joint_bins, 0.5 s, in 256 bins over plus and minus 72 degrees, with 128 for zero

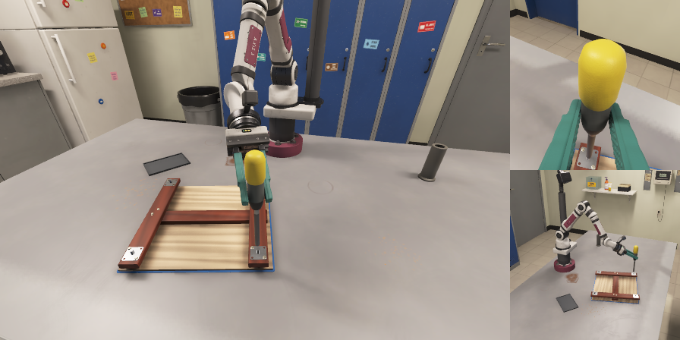R joints 5 34 114 119 41 18, 556 62 181, 78 38 -50, 44 -90 -1, 29. Camera 867 158 434, -81 -26 -52, -29 96 -2

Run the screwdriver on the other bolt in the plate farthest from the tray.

124 134 125 137 129 121 0
